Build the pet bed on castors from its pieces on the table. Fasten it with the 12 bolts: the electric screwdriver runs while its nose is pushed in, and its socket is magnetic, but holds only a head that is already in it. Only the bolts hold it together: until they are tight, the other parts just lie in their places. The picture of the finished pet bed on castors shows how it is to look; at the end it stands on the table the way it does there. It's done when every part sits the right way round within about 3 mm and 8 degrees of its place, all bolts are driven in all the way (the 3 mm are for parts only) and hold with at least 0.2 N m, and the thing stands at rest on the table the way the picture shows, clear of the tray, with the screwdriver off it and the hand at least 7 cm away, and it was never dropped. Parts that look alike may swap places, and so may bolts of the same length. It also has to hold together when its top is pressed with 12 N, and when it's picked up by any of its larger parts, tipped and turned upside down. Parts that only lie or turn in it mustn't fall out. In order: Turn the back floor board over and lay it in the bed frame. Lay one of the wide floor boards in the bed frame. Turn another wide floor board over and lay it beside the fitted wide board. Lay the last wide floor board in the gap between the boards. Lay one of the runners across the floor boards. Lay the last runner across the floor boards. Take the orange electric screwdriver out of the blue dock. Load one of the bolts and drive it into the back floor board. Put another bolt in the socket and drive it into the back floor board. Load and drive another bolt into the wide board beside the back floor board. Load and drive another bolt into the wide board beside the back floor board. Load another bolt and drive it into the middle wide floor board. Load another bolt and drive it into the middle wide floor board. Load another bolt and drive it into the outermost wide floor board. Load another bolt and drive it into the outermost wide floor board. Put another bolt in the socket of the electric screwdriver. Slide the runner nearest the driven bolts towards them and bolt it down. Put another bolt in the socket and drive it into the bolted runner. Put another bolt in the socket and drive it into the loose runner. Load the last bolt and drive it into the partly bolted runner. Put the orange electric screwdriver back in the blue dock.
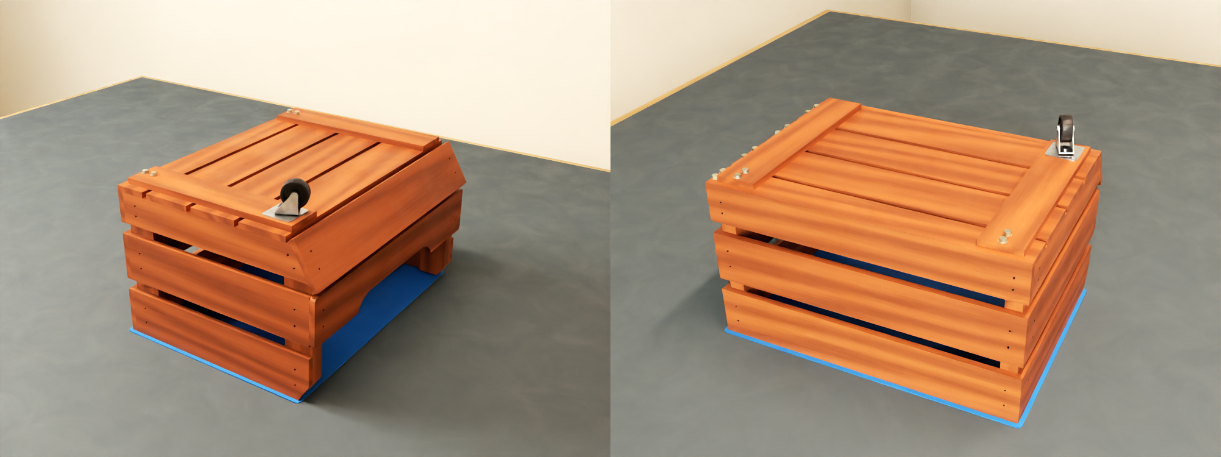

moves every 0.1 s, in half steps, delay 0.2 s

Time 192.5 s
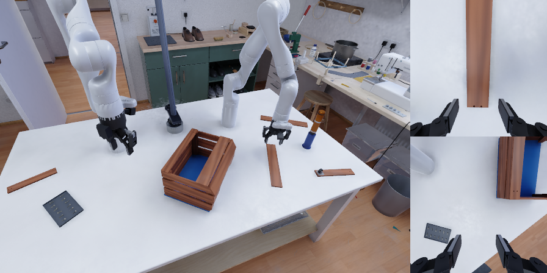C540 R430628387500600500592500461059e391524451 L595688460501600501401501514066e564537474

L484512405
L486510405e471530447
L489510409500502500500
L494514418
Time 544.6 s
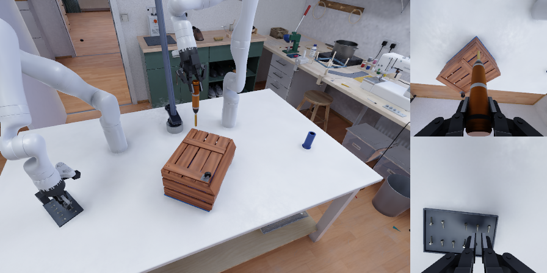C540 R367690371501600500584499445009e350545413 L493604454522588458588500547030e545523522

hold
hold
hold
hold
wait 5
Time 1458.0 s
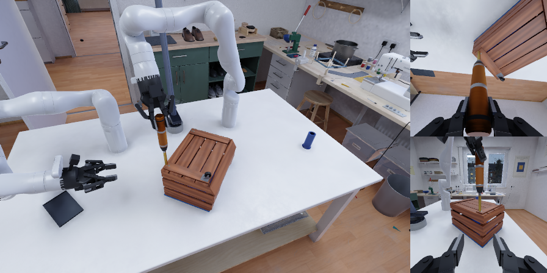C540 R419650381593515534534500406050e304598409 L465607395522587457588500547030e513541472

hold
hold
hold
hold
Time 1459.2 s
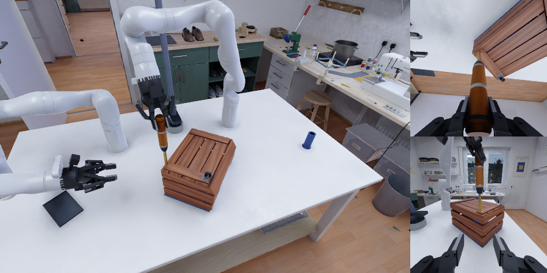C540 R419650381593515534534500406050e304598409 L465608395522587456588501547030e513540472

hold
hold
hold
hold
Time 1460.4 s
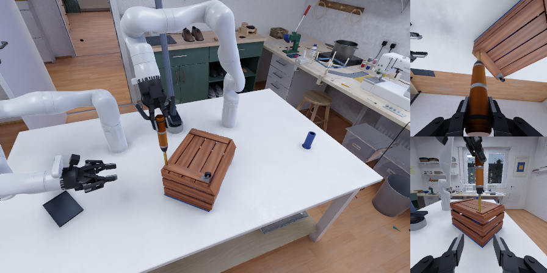C540 R419650381593515534534500406050e304598409 L465608395522587456588501547030e513541472

hold
hold
hold
hold
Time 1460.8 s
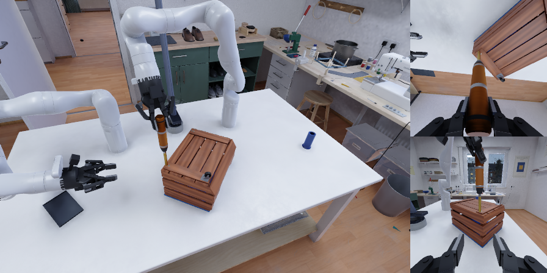C540 R419650381593515534534500406050e304598409 L465608395522587456588501547030e513541472

hold
hold
hold
hold
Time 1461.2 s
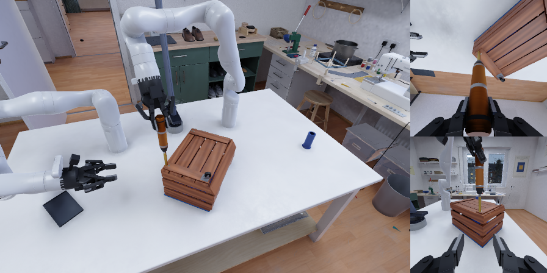C540 R419650381593515534534500406050e304598409 L465608395522587456588501547030e513541472

hold
hold
hold
hold
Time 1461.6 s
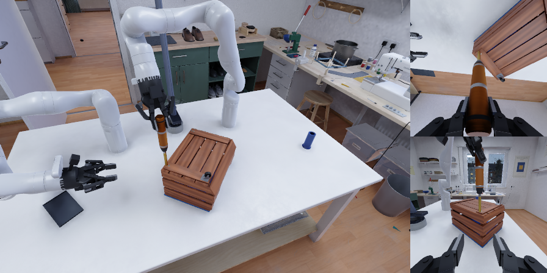C540 R419650381593515534534500406050e304598409 L465608395522587456588501547030e513541472

hold
hold
hold
hold
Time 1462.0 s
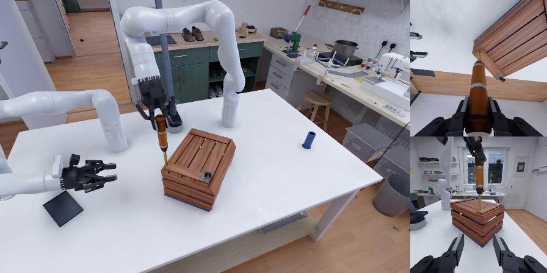C540 R419650381593515534534500406050e304598409 L465608395522587456588501547030e513541472

hold
hold
hold
hold
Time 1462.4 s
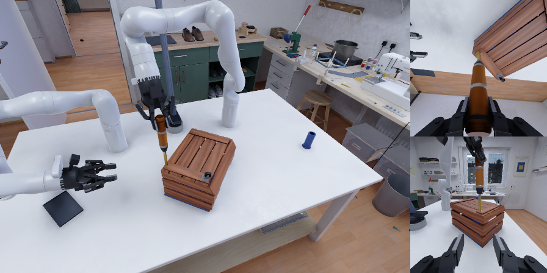C540 R419650381593515534534500406050e304598409 L465608395522587456588501547030e513541472

hold
hold
hold
hold
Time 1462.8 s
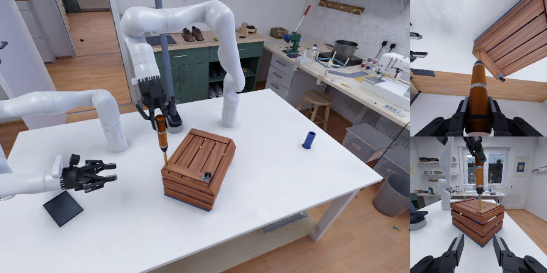C540 R419650381593515534534500406050e304598409 L465608395522587456588501547030e513541472

hold
hold
hold
hold
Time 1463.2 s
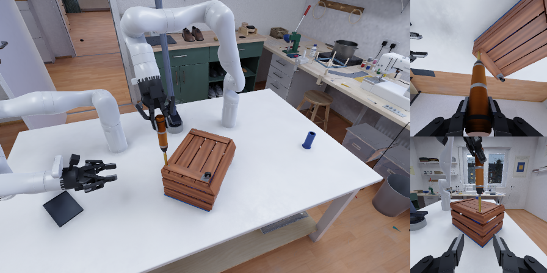C540 R419650381593515534534500406050e304598409 L465608395522587456588501547030e513541472

hold
hold
hold
hold
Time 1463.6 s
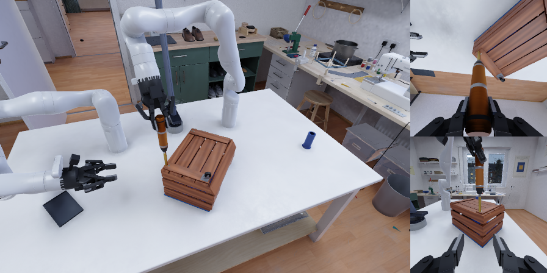C540 R419650381593515534534500406050e304598409 L465608395522587456588501547030e513541472

hold
hold
hold
hold
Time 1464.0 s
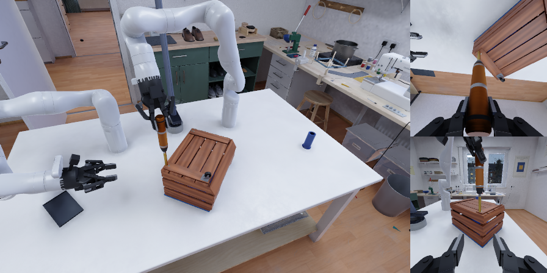C540 R419650381593515534534500406050e304598409 L465608395522587456588501547030e513541472

hold
hold
hold
hold
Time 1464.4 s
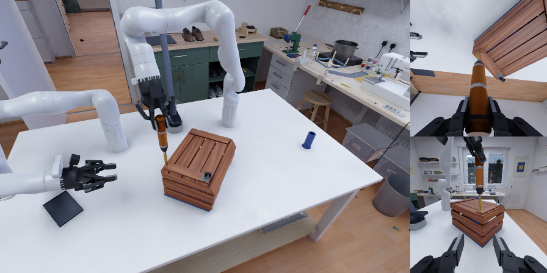C540 R419650381593515534534500406050e304598409 L465608395522587456588501547030e513541472

L500510502
hold
L500512502
hold
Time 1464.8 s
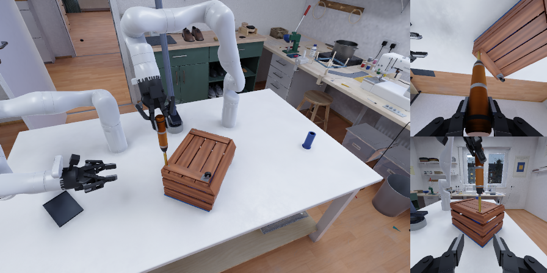C540 R419650381593515534534500406050e304598409 L465608395522587456588501547030e513540472

hold
L500512502
hold
hold
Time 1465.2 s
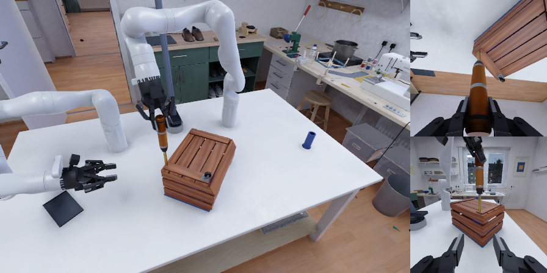C540 R419650381593515534534500406050e304598409 L465608395522587456588501547030e513540472

hold
hold
L500512500
hold
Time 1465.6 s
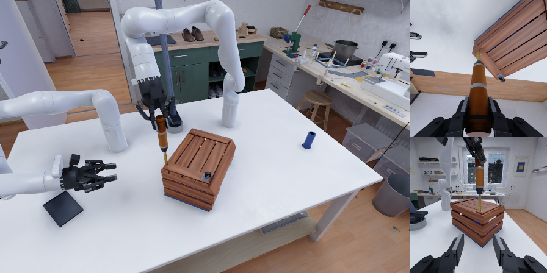C540 R419650381593515534534500406050e304598409 L465608395522587456588501547030e513540472

hold
hold
hold
L500512502
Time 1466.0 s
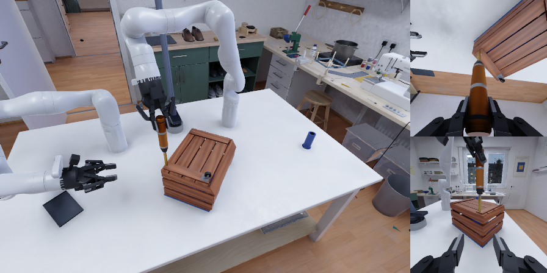C540 R419650381593515534534500406050e304598409 L465608395522587457588501547030e513541472

hold
hold
hold
L498512502
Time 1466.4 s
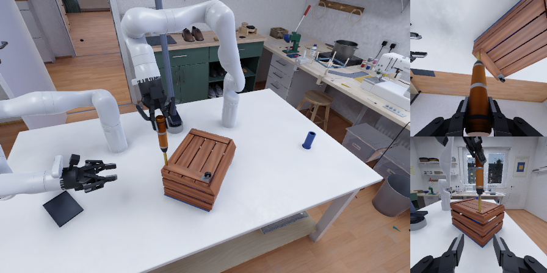C540 R419650381593515534534500406050e304598409 L465609395522587456588501547030e513540472

hold
hold
hold
L500512502
hold
